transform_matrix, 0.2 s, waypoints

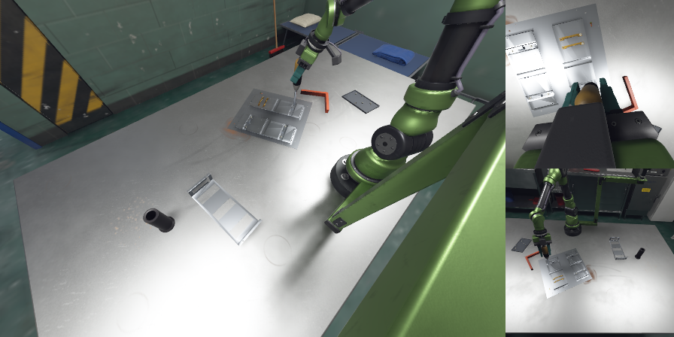R 417 -119 153, 34 4 -94, 40 -91 10, 37. Camera 31 455 531, 39 -35 -85, -66 -75 0
matrix: 0.852 0.397 0.341 0.417 0.409 -0.912 0.041 -0.119 0.327 0.105 -0.939 0.153; gripper: 0.037

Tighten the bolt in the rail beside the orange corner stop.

matrix: 0.846 0.396 0.357 0.414 0.398 -0.915 0.071 -0.125 0.354 0.082 -0.932 0.155; gripper: 0.028
